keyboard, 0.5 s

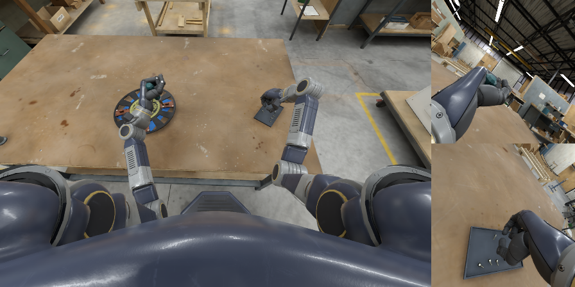R 252 566 474, 0 100 0, -48 0 88, 0, tips 18 36 107, 19 59 108, 6 43 74, -10 40 65, -21 39 60. L -180 385 452, 86 -6 50, 47 46 -76, 0, tips 35 -66 102, 20 -41 66, 5 -39 66, -9 -34 61, -22 -32 59. Base. Head 0 64. Camera 1350, 0 90 44, 100 0 0

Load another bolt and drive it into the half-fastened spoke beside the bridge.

R> x1 L> d13 r48 w56 k16 l5
